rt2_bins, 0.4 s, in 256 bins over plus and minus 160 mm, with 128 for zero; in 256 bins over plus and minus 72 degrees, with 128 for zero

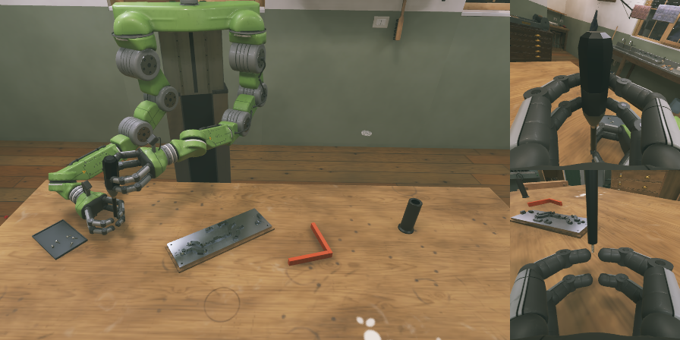R 506 -299 51, 69 68 -25, 71 -71 0, 8, tips 18 -12 131, 18 12 131, -18 12 130, -18 -11 131. L 535 -266 235, 49 -87 -5, -84 -48 25, 27, tips 19 21 146, 18 -22 146, -18 -22 146, -18 21 145. Base. Camera 1292 -64 717, -81 20 -55, 23 97 1

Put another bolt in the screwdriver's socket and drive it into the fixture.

0 127 127 121 128 128 128 240 128 128 128 128 128 128 128 128 128 128 128 128 128 128 128 128 128 128 230 128 128 128 128 128 128 128 128 128 128 128 128 128 128 128
